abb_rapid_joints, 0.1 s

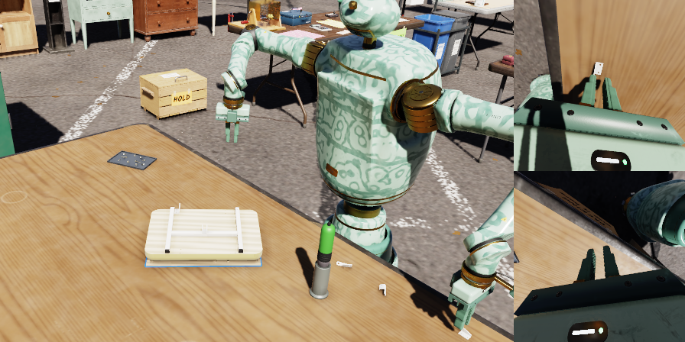R joints 111 77 -120 133 106 -90 23, 346 -326 131, 0 -1 -100, -86 50 0, 16. L joints 70 111 -106 107 102 -53 -70, 199 592 38, 0 1 -100, 98 19 0, 14. Torso joints 293. Base. Camera 1060 1107 849, -44 -77 -47, -88 47 6
T_ROB_R: MoveAbsJ [111.1,77.5,-119.6,133.5,105.7,-90.1,23.5], vmax, fine, tool0;
T_ROB_R: g_MoveTo 15.6;
T_ROB_L: MoveAbsJ [69.7,111.4,-105.7,106.6,101.9,-53.0,-70.4], vmax, fine, tool0;
T_ROB_L: g_MoveTo 13.8;
Set_torso [293.3];
Set_base [0.0,0.0,0.0];

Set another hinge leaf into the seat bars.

T_ROB_R: MoveAbsJ [110.5,77.0,-119.9,133.0,105.1,-89.4,23.2], vmax, fine, tool0;
T_ROB_L: MoveAbsJ [68.8,112.2,-106.5,109.5,99.1,-51.5,-67.9], vmax, fine, tool0;
Set_torso [296.6];
